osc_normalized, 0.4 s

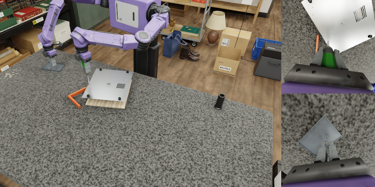R 549 -363 51, 0 0 -100, 8 100 0, 12. L 592 66 206, -2 0 -100, 18 98 0, 33. Base. Camera 1252 941 919, -62 -45 -65, -60 80 1

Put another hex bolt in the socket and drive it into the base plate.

[0.000, 0.000, 0.000, 0.000, 0.000, 0.000, 0.75, 0.001, 0.004, -0.024, 0.000, 0.000, 0.000, 0.51, 0.000, 0.000, 0.000]
